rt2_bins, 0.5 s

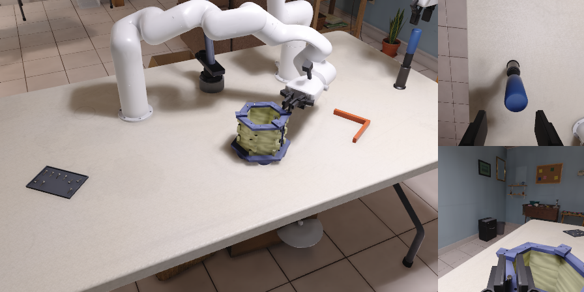R 450 65 922, 50 -87 4, -87 -50 3, 12. L 305 697 1045, 0 0 -100, 10 -99 0, 56. Camera 1307 -566 1572, -72 33 -62, 42 91 0

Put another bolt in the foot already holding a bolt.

0 150 77 161 153 147 129 220 128 128 128 128 128 128 96
